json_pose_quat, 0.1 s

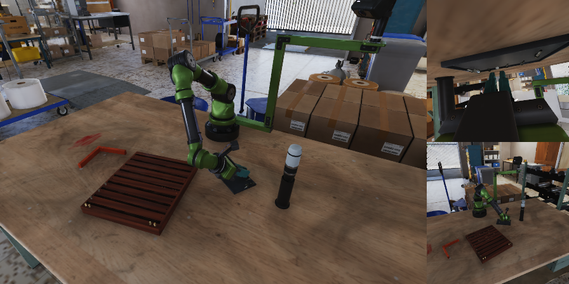R 251 230 32, -69 45 -57, -55 -84 0, 10. Camera 871 459 586, -72 -42 -54, -51 86 1
{"arm": {"position": [0.251, 0.230, 0.032], "rotation": [0.131, -0.849, 0.254, 0.444], "gripper": 0.010}}

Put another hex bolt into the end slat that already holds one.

{"arm": {"position": [0.251, 0.229, 0.026], "rotation": [0.131, -0.850, 0.254, 0.444]}}
